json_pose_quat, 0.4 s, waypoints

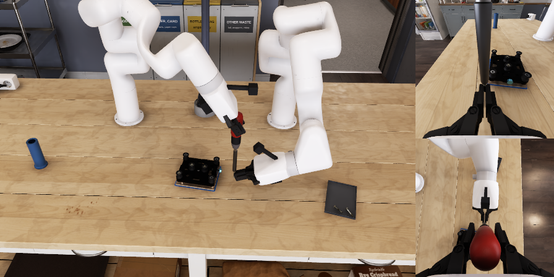R 490 117 297, -1 50 -86, 100 2 0, 34. L 490 142 92, -2 -94 -34, -100 2 0, 3. Camera 1351 71 936, -78 -4 -63, -4 100 -1
{"right": {"position": [0.490, 0.117, 0.297], "rotation": [0.186, -0.674, -0.691, -0.183], "gripper": 0.034}, "left": {"position": [0.490, 0.142, 0.092], "rotation": [0.409, 0.572, -0.587, 0.401], "gripper": 0.003}}

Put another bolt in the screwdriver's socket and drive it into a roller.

{"right": {"position": [0.490, 0.117, 0.298], "rotation": [0.207, -0.586, -0.767, -0.162], "gripper": 0.000}, "left": {"position": [0.496, 0.142, 0.093], "rotation": [0.449, 0.504, -0.648, 0.352], "gripper": 0.000}}
